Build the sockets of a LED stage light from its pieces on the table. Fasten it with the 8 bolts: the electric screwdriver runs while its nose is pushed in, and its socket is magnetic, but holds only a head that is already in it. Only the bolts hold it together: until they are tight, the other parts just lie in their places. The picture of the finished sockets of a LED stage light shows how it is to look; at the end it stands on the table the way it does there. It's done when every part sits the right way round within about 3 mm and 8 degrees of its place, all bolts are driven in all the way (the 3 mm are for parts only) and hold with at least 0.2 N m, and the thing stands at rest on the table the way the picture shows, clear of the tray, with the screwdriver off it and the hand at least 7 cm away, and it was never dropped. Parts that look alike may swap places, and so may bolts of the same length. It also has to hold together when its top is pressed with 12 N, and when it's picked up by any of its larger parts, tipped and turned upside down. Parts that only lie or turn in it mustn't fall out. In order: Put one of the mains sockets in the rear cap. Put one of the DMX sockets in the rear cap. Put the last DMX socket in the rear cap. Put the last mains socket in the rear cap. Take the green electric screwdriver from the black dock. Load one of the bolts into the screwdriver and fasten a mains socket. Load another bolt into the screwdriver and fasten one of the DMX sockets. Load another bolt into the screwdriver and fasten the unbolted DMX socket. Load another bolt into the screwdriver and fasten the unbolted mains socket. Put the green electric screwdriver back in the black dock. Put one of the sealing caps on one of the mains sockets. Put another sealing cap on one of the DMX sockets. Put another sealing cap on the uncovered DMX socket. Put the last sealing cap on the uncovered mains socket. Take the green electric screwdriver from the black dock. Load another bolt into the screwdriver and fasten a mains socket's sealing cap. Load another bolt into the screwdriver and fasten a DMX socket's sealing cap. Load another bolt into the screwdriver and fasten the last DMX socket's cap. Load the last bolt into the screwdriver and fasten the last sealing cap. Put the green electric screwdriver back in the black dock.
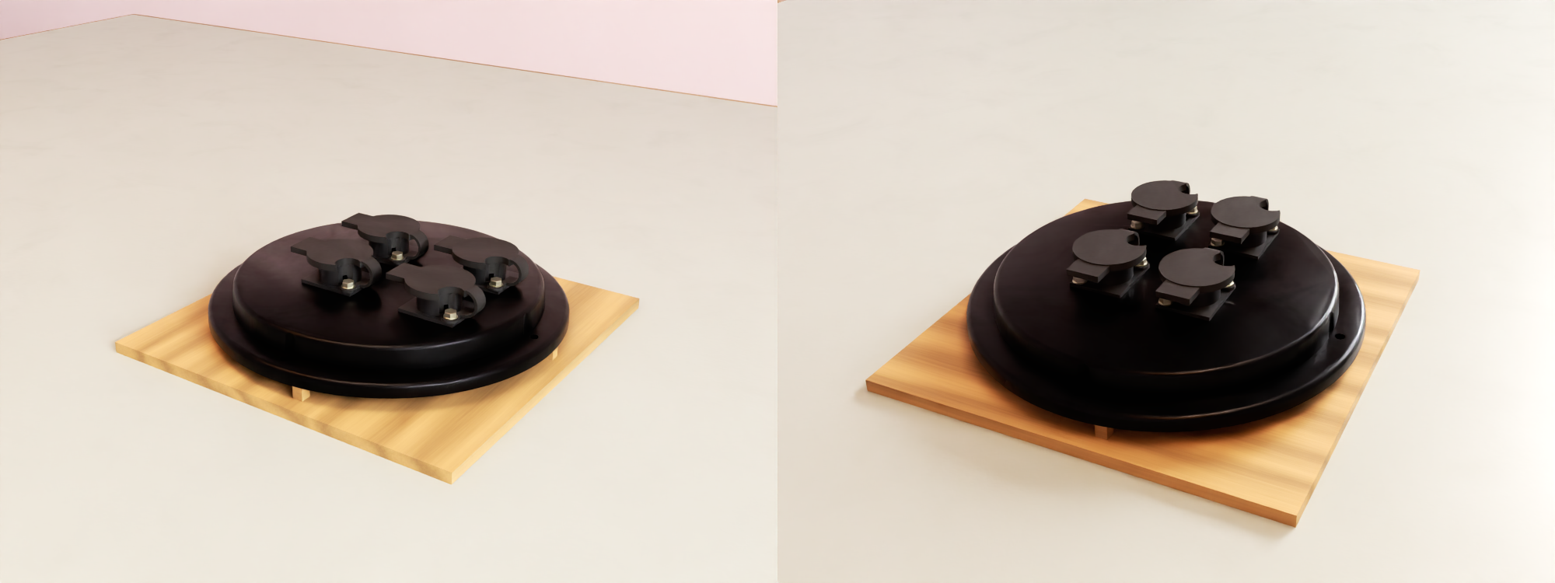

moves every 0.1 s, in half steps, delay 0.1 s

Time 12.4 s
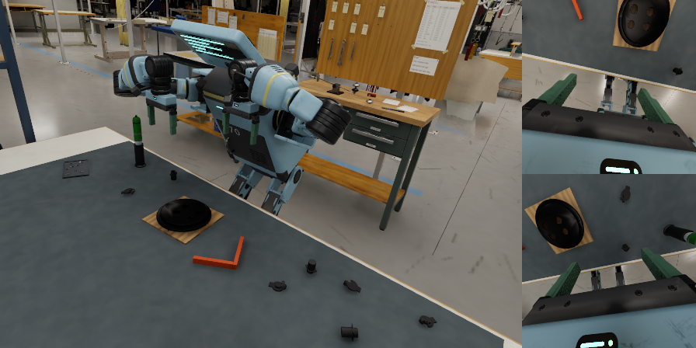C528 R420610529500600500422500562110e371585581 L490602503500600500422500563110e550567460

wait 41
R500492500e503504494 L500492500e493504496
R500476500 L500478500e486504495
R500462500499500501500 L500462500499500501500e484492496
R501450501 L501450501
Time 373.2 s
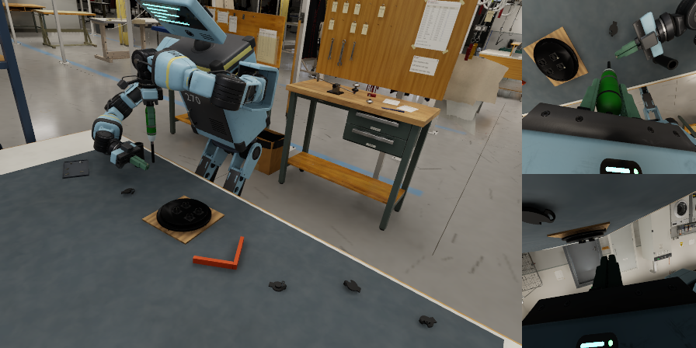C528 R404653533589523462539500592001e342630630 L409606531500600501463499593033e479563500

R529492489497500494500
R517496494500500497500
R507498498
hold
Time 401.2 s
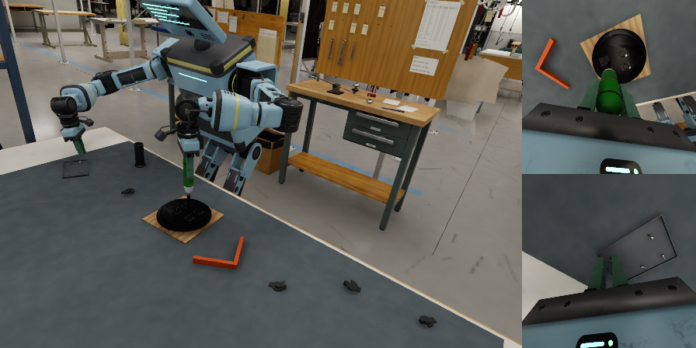C528 R320664573517598503512501401011e322605648 L452626480501600501463499593033e525577501

L504500493
hold
hold
L501500499
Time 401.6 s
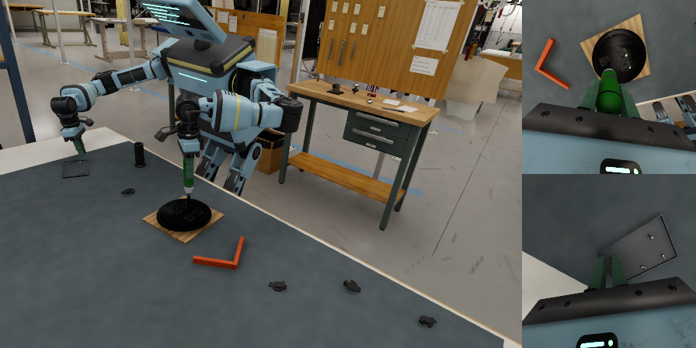C528 R320664573517598503512501401011e322605648 L452626479500600502463498593033e526577501

L503500503
L502500504
hold
hold
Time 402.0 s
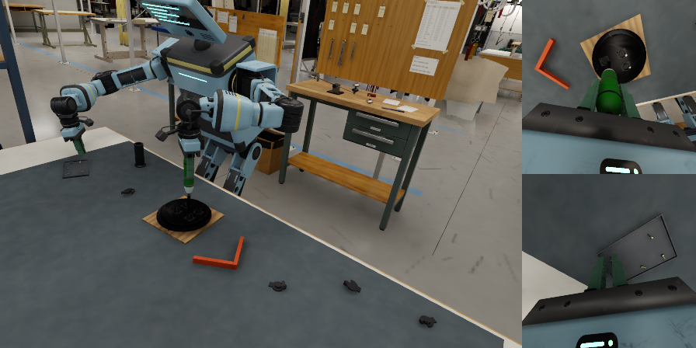C528 R320664573517598503512501401011e322605648 L453626480500600501463499593033e527577501

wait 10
L500502500
L500504500
L500506500
L500508500
L501508499
L501510499
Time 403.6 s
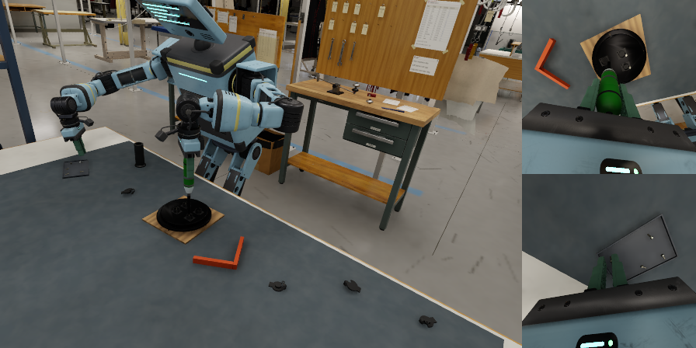C528 R320664573517598503512501401011e322605648 L452627480500600501463499593033e526578501

hold
L500508500
hold
hold
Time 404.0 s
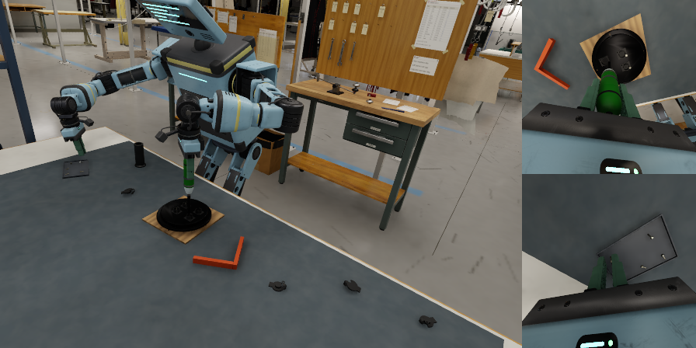C528 R320664574517598503512501401011e322605648 L452627480500600501463499593033e526578501

L499508499
hold
hold
L501508499
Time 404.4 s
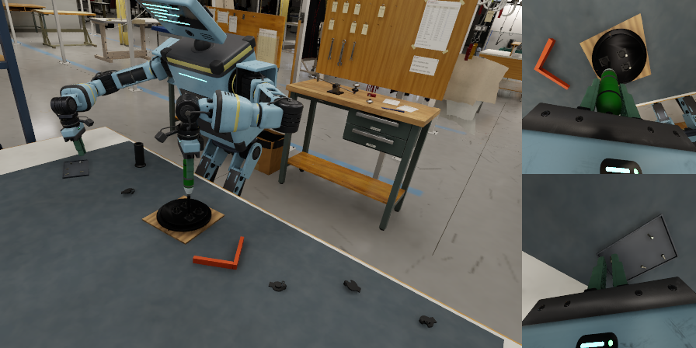C528 R320664574517598503512501401011e322605648 L452627480500600501463499593033e526578501

hold
hold
hold
L500508500
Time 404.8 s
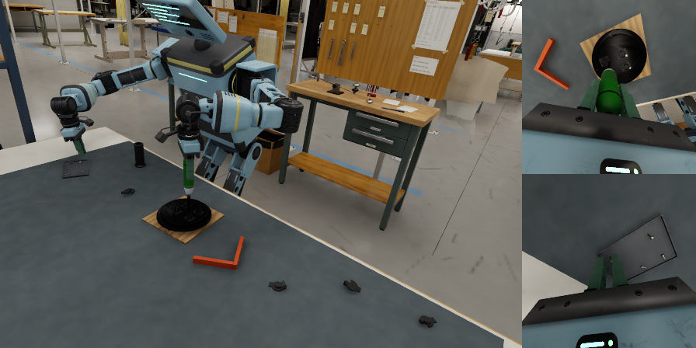C528 R320664574517598503512501401011e322605648 L452627480500600501463499593033e526578501

hold
hold
hold
hold
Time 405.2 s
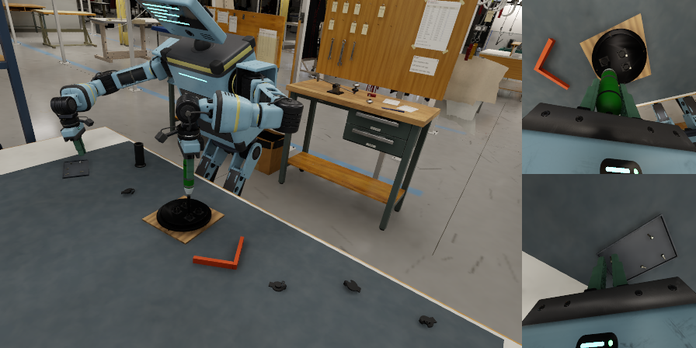C528 R320664573517598503512501401011e322605648 L452628480500600501463499593033e526578501

hold
L501508499
hold
hold
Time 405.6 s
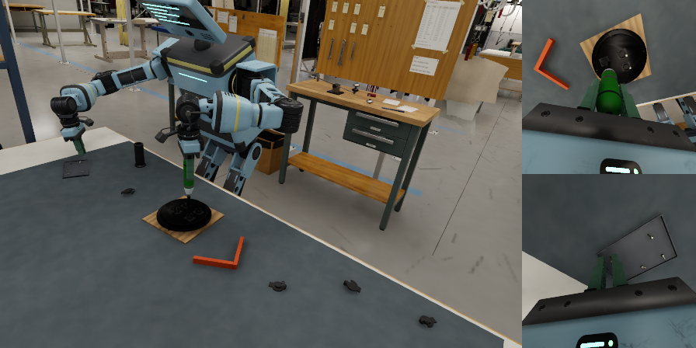C528 R320664574517598503512501401011e322605648 L452628480500600501463499593033e526578501

hold
L499508499
hold
hold
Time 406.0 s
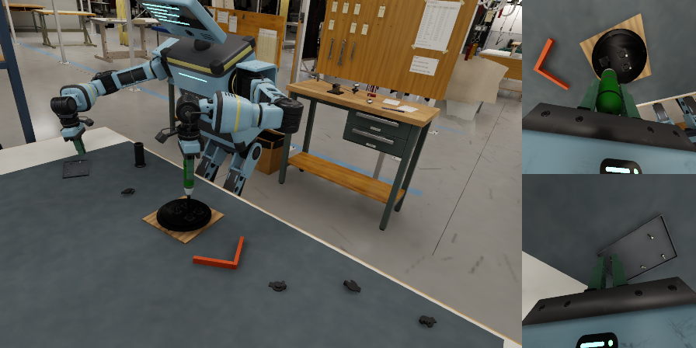C528 R320664574517598503512501401011e322605648 L452628480500600501463499593033e526578501

hold
hold
L500508500
L499508499
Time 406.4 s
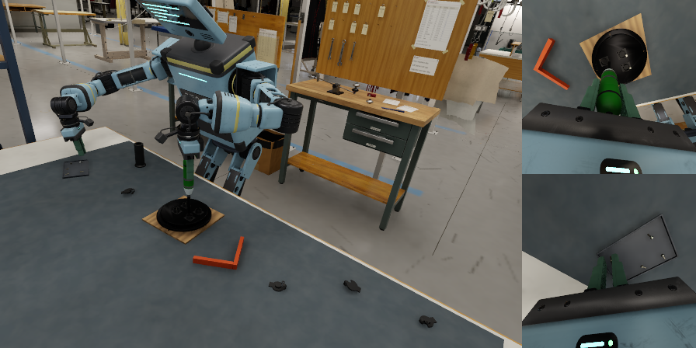C528 R320664574517598503512501401011e322605648 L452628480500600501463499593033e526578501

hold
hold
hold
hold
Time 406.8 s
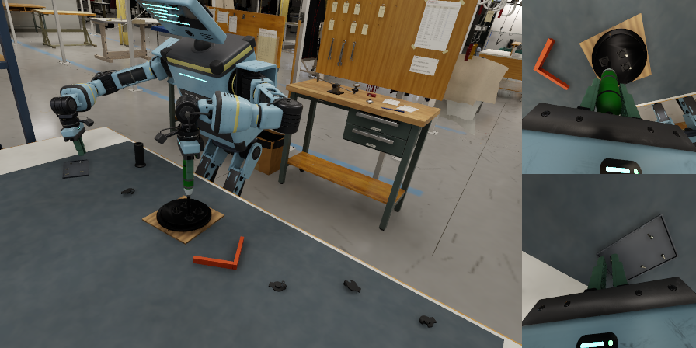C528 R320664573517598503512501401011e322605648 L452628480500600501463499593033e526578501

hold
hold
hold
hold
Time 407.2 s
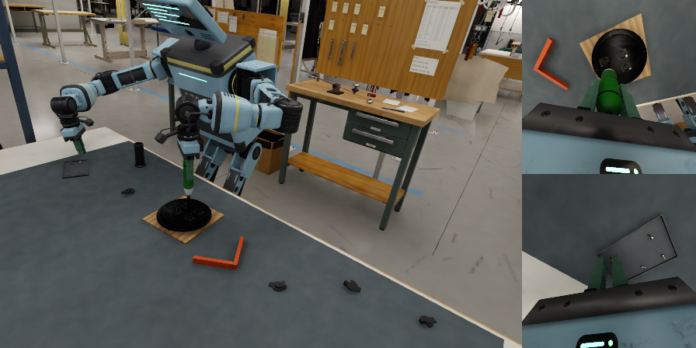C528 R320664574517598503512501401011e322605648 L452628480500600501463499593033e526578501

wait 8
L499504499
L500500497
hold
L500508500
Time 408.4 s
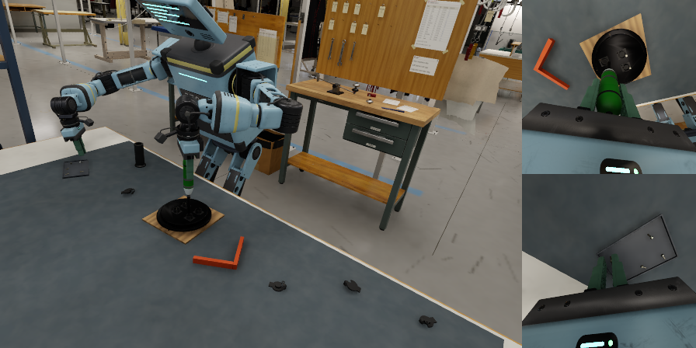C528 R320664573517598503512501401011e322605648 L452628480500600502463499593033e526578501

L500510500
hold
hold
hold
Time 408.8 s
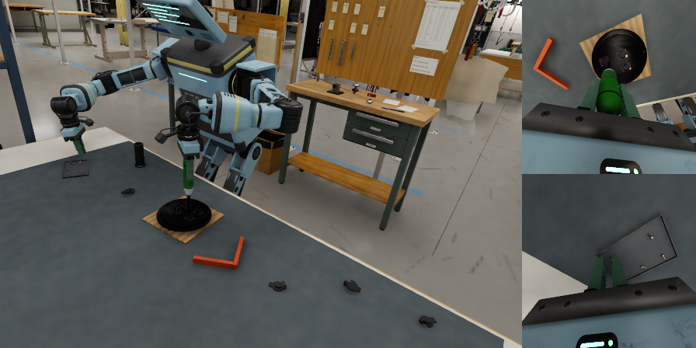C528 R320664574517598503512501401011e322605648 L452628480500600501462499593033e526578501

hold
hold
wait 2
L501502499500496500500
L501500499500492500500
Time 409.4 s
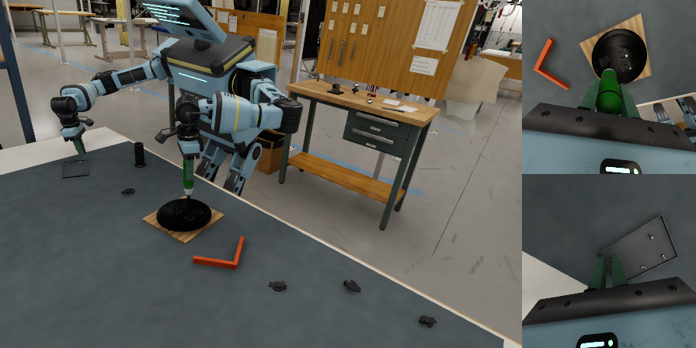C528 R320664573517598503512501401011e322605648 L452628480500600501462499592033e526578501

L503498500500494500500
L503496500500496500500
L501494499500496500500
L499492499
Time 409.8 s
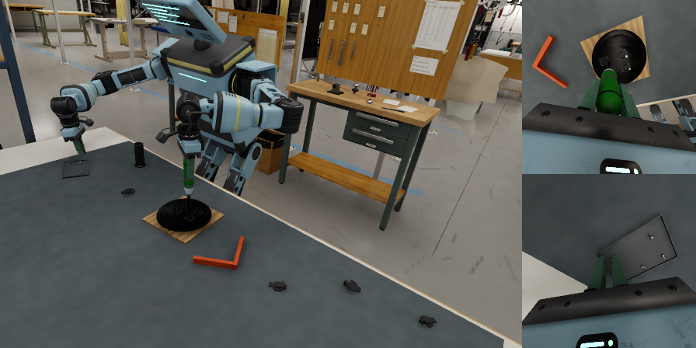C528 R320665573517598503512501401011e322605648 L453627480499600502458498591033e527578501

L499492499499498499500
hold
hold
L500498500
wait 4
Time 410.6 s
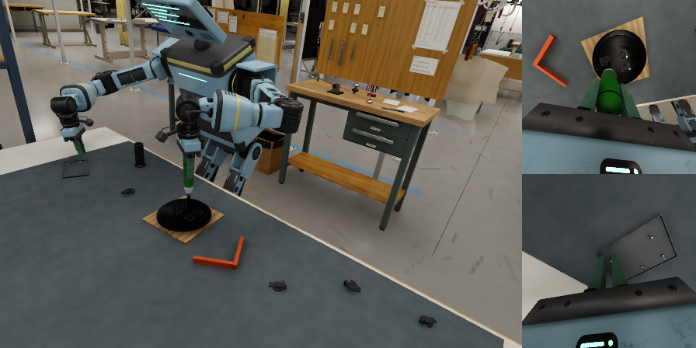C528 R320664573517598503512501401011e322605648 L452627479500600501457499590033e526578501

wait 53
R500502500 L500494500
R499508501 L500486500
R499516501 L494474503
R500522500 L488462510
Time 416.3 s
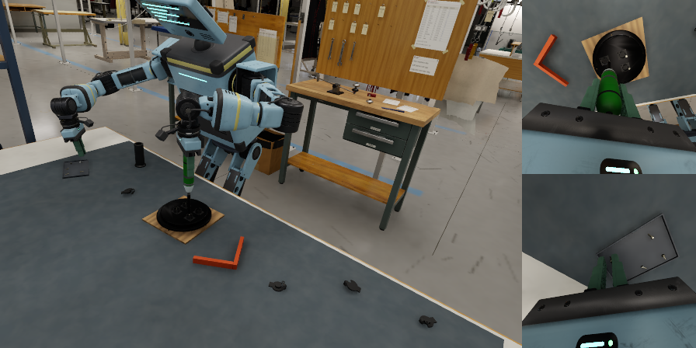C528 R320666573517598503512501401011e322606648 L452624480500600501457499590033e526577501

R500524500 L480454522
R501524501 L469452537500502500500e476478494
R500524503 L458458551
R499520501 L446468562500502500500
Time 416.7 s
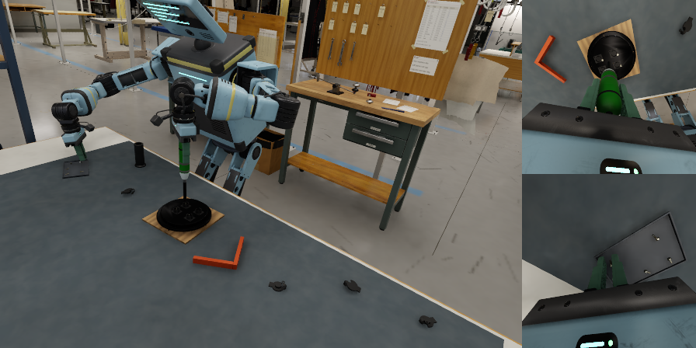C528 R320671574517598503512501401011e323607647 L445614487500600501458499591033e520573500

R500518500 L438478571500504500500e446486488
R499508499 L435478574
R499506501 L438480576500502500500
L440482581
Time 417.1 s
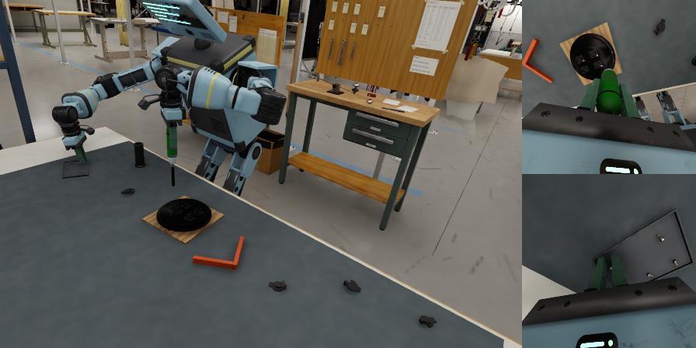C528 R320674574517598503512501401011e324608647 L432610504500600501460500592033e507570497

R500500500 L440480581500502500500e429482498
L438478579500504500500
L438480574
L442482566501502501500
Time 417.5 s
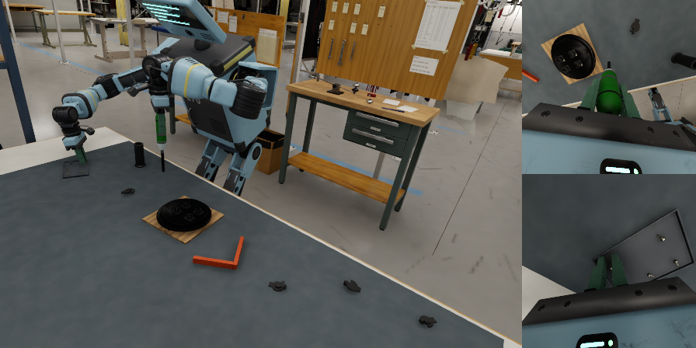C528 R319674574517598503512501401011e324609647 L418606521501600500461500592033e490567498

L452490556e438486511
L461498543
L473502530500502500500
L485504516
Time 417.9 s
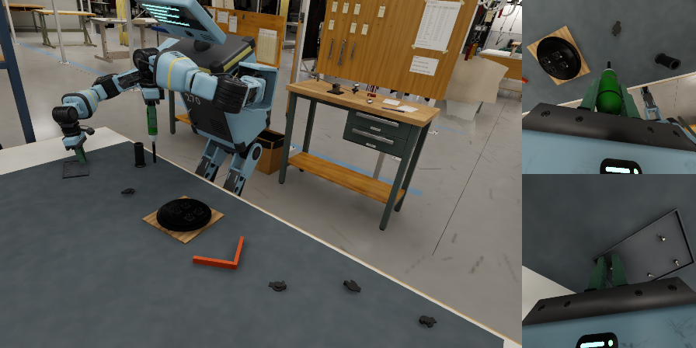C528 R319674574517598503512501401011e323609647 L409605531500600500463500593033e479565500

L493506505
hold
L500500500
hold
hold
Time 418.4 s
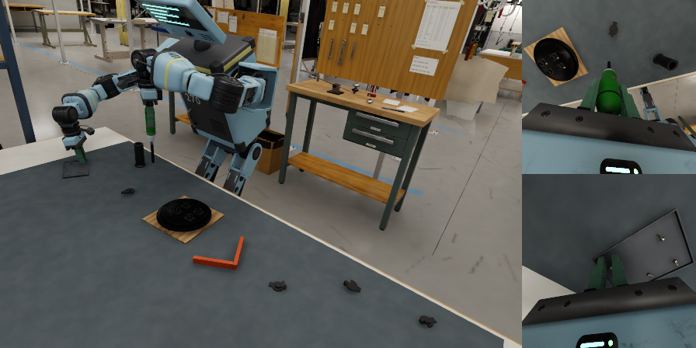C528 R320674574517598503512501401011e323609647 L409606531500600501463500593033e477566500

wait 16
R500500500500500500488
hold
hold
hold
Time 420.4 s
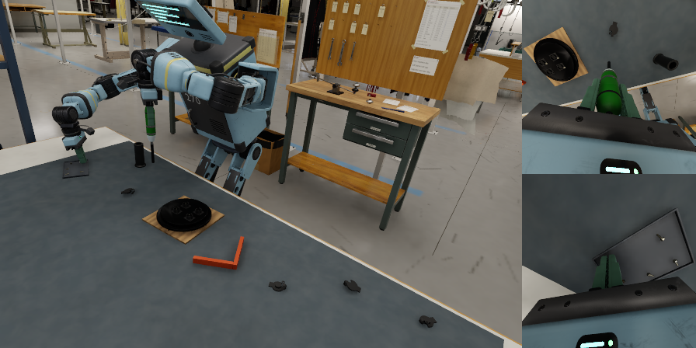C528 R319674574517598503512501401002e323609647 L409606531500600501463500593033e477566500

hold
R501494501
R501486501500502500500
R506478497500508497500
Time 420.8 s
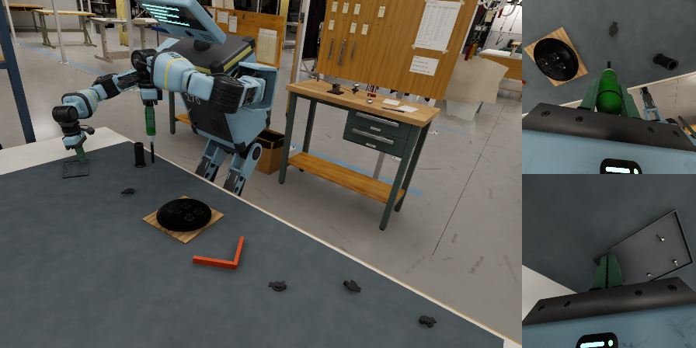C528 R320673574517598503511501401001e323609648 L408606531500600501463500593033e477566500

R515474492501520496500
R528470485502536491500
R540470480505550486500
R554476474509566481500e505504491
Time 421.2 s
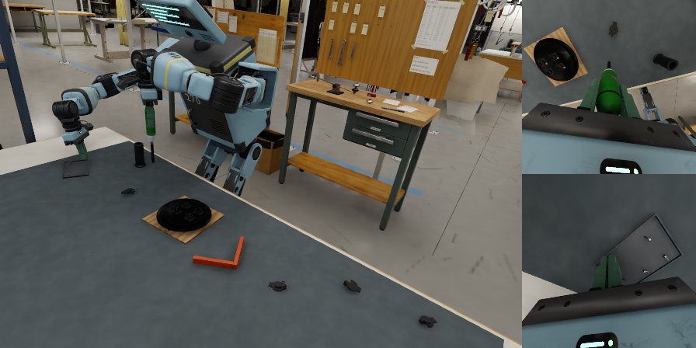C528 R325666571524597499485503401001e323608647 L409606531500600501463500593033e477566500

R568484467513580477500
R573486464517584472500
R574490467520584469500
R573490464524584468500e512520490
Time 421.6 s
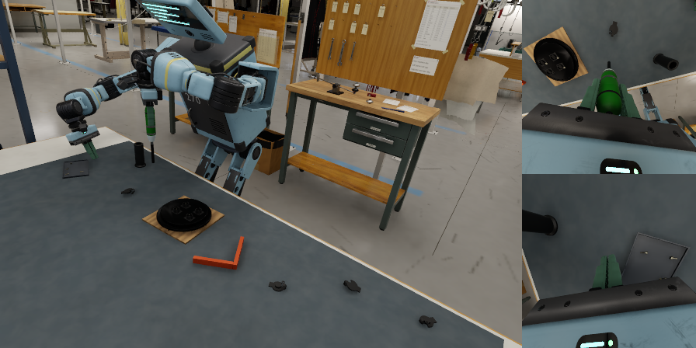C528 R341663563540591491433522429001e325612645 L409606531500600501463500593033e478565500

R575494463528582466500
R572492463531580466500
R569492469534578463500
R571488470536576460500
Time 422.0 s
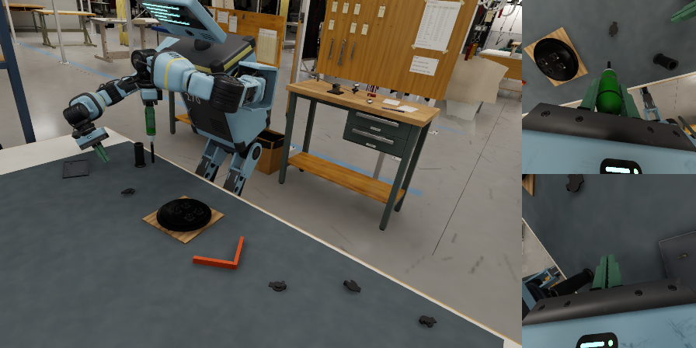C528 R357661555554582482416553488001e329617642 L409606531500600501463500593033e478565500

R572488468541572459500e514520488
R572488466545568457500
R569488463546566455500
R569486466549564455500
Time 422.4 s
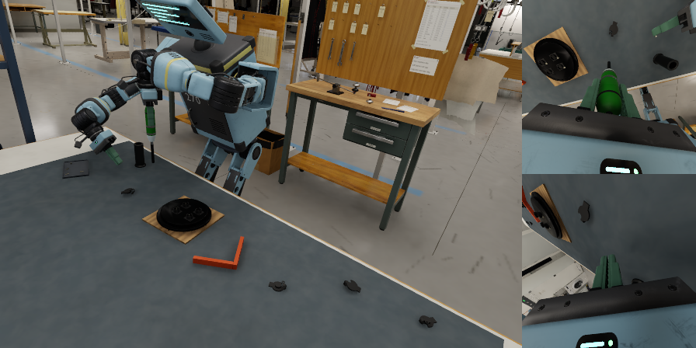C528 R373659547568569475446570548001e333622639 L409606531500600501463500593033e478565500

R569486469552562452500
R568488470556558451500
R567488469556552451500e522520482
R565488467557548449500
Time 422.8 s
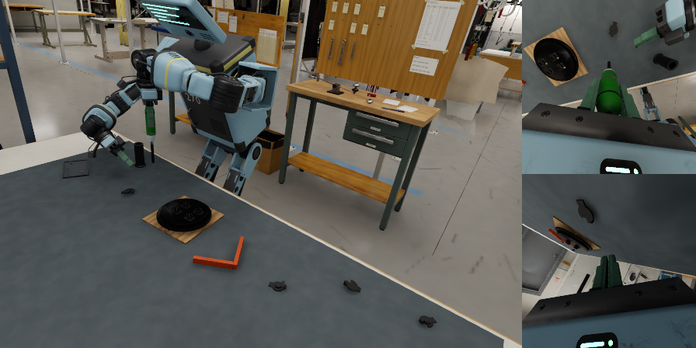C528 R388656540578554469500550586001e338627635 L409606531500600501463500593033e478565500

R564488469556544451500
R561488472549536458500
R555488475541526467500
R547490478527516476500
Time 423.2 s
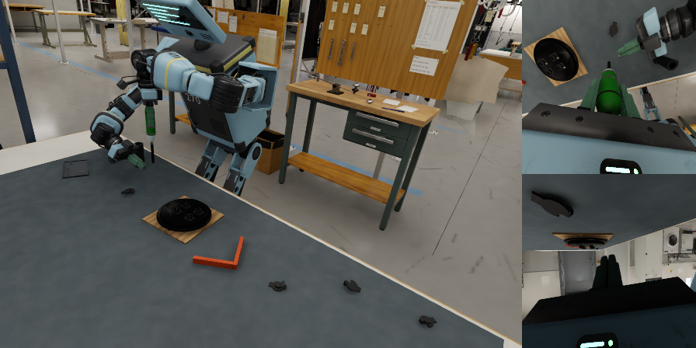C528 R402653534584541464535509593001e344632630 L409606531500600501463500593033e478565500

R537492483516510485500
R524494489
R514496494501502499500
R507496498
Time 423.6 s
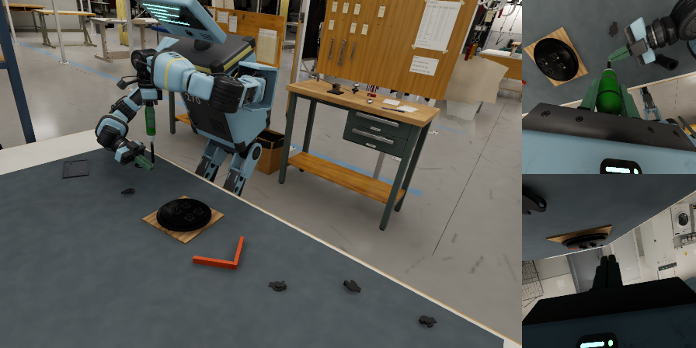C528 R407652531585538463540500592001e346633627 L409606531500600501463500593033e478565500

hold
hold
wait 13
R500498500
R500496500
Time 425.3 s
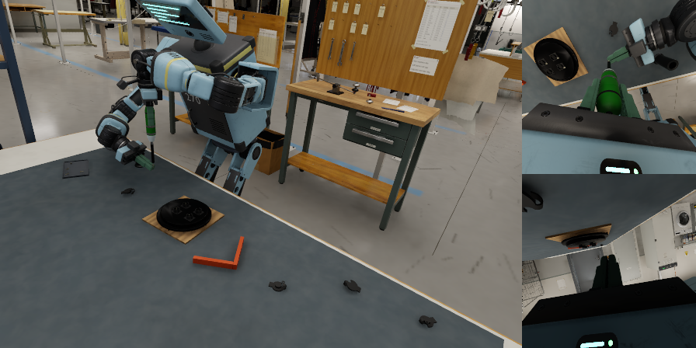C528 R408652531585538463540500592001e346633627 L409606531500600501463500593033e478565500

R501494501
R501494501
R501494501
R500494503
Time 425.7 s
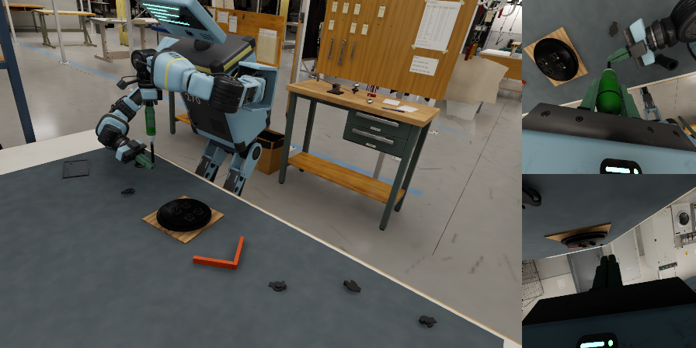C528 R408651531585538463540500592001e346632627 L409606531500600501463500593033e478565500

R499494501
R500494500
R501494501
R501492501
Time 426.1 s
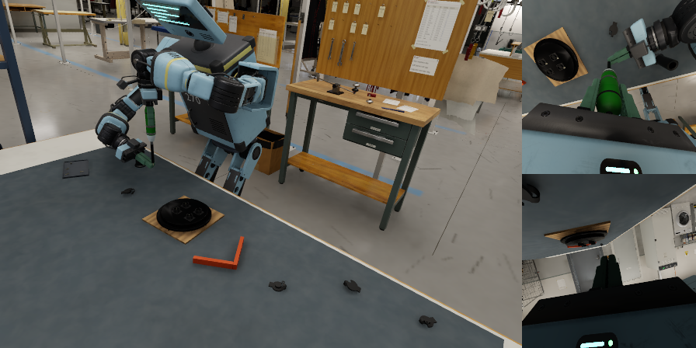C528 R408649532585538463540500592001e345632628 L409606531500600501463500593033e478565500

R501492501
R500500500500500500500 L500498500
L500500500
hold
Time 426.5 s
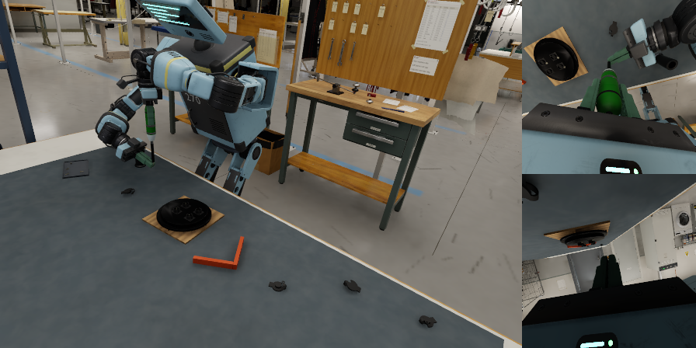C528 R408649532585538463540500592001e345632628 L408606531501600501463500593033e477565500

hold
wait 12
L500498500500502500500
R500498500 L499498499500518500500
R499496501 L496498499500534500500
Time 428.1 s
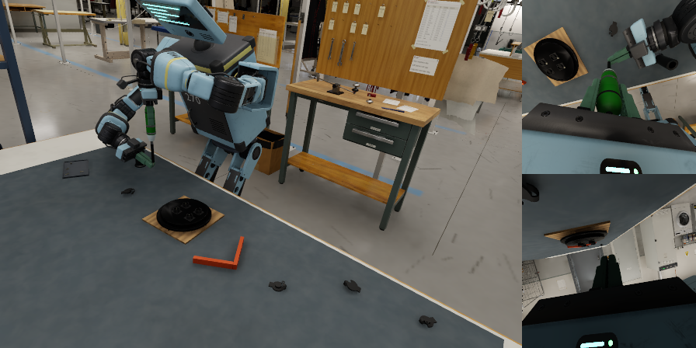C528 R408649532585538463540500592001e345632628 L408606531500600501465499594033e477565500

L499498499500542500500
R503498500 L503500500499542501500
L504502501499542501500
R500498500 L503502503500542500500
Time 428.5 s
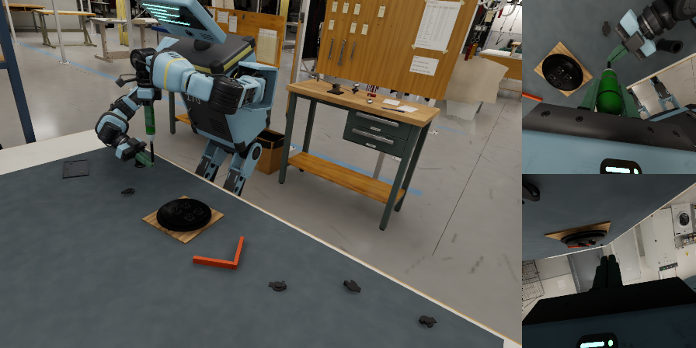C528 R408649532585538463540500592001e345632628 L409606531501600501496499600033e477567500

L500500506500542500500
L497500506499542499500
L496500504501542499500e493498502
L497500500501542499500
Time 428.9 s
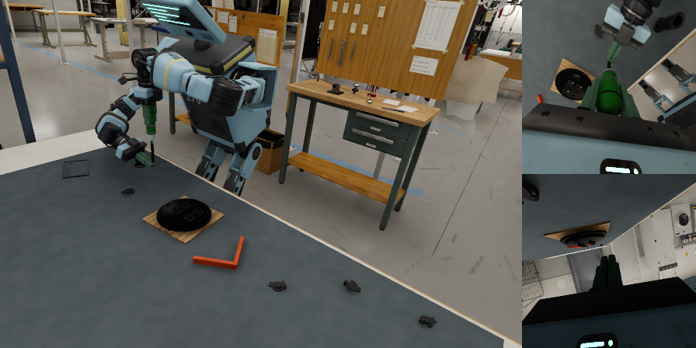C528 R408649532585539463540500592001e345632628 L408606532501600499528500596033e476567500

R500496500 L497500497503542500500e504484501
L498500496503540500500
L501500499501540501500e506492500
L503502503499540501500
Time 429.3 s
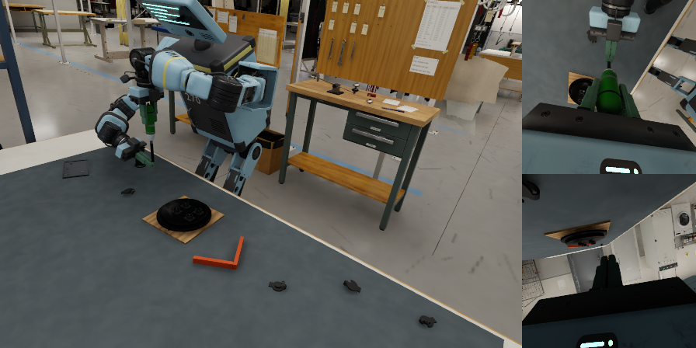C528 R408649532585538463540500592001e345632628 L408606531502600501557498582033e477565501

R501498501 L500498503499524501500
hold
L500498500500500500500
hold
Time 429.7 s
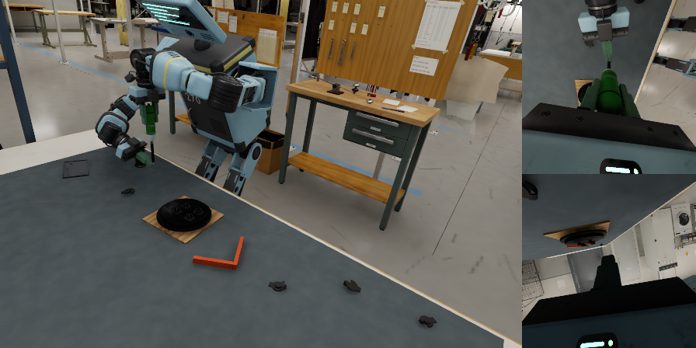C528 R408649532585538463540500592000e345632628 L408606532501600500568499573032e477565501

hold
hold
hold
hold
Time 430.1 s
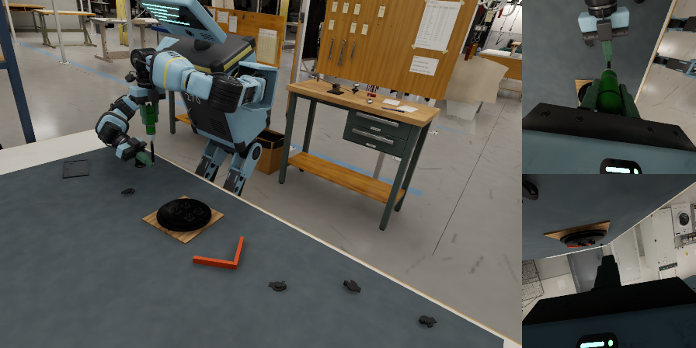C528 R408649532585538463540500592000e345632628 L408606532501600500568499573033e477565501

hold
hold
hold
hold
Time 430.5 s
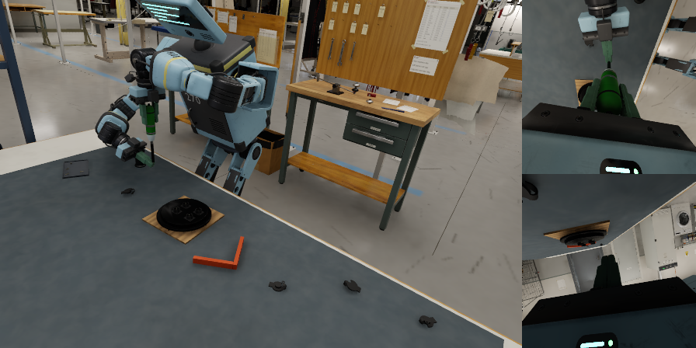C528 R408649532585538463540500592000e345632628 L408606532501600500568499573032e477565501

hold
hold
R500498500 L500498500500492500500
L500498500500468500500
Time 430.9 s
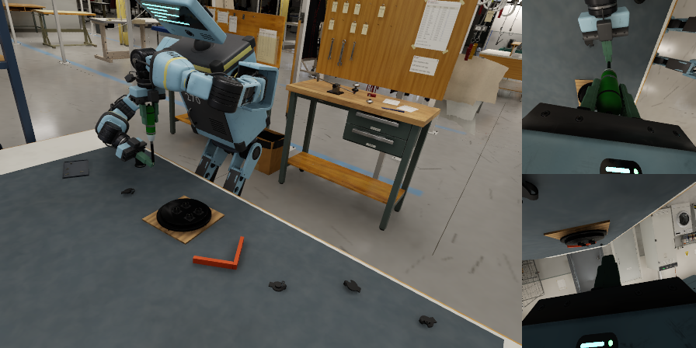C528 R408649532585538463540500592000e345632628 L408606532501600500568499574033e477565501

L500500500500448500500
R500498500 L501500499500442500500
L501500499500442500500e506490500
L500500500500442500500
